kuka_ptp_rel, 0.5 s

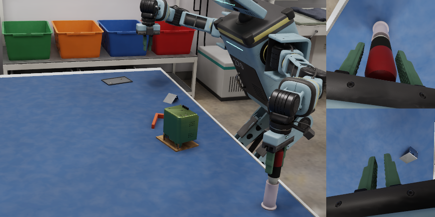R joints 125 54 -76 103 -83 107 -38, 499 -300 241, 0 -1 -100, -100 3 0, 14. L joints 119 80 -83 45 -95 94 -95, 392 776 146, 0 0 -100, 87 50 0, 56. Torso joints 361. Base. Camera 1117 1829 807, -30 -88 -37, -95 30 5

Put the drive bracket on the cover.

L: PTP_REL {A1 4.19, A2 -0.88, A3 1.81, A4 -1.33, A5 -3.92, A6 4.50, A7 -0.88}
